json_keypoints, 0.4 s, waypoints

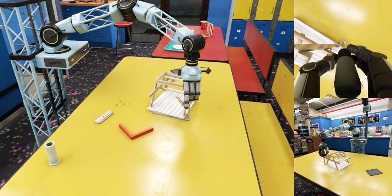R 892 -265 149, -1 -2 -100, 19 -98 2, 25, tips 0 -22 175, 30 18 177, 0 27 178, -30 95 176. Base. Camera 826 -1326 729, -12 86 -49, 99 14 -1
{"arm": {"points": [893.1, -262.3, 268.9, 888.1, -242.8, 148.5, 896.6, -286.8, 149.3], "thumb": [0.0, -21.5, 175.2], "index": [30.3, 18.3, 177.2], "middle": [0.0, 26.6, 177.7], "ring": [-30.3, 94.6, 176.2]}, "base": [0.0, 0.0, 0.000]}

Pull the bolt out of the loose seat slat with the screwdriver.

{"arm": {"points": [891.9, -263.0, 270.7, 886.8, -252.4, 150.3, 897.9, -280.1, 151.1], "thumb": [0.0, 1.6, 165.8], "index": [30.3, -1.6, 168.4], "middle": [0.0, 5.3, 170.1]}, "base": [0.0, 0.1, 0.000]}
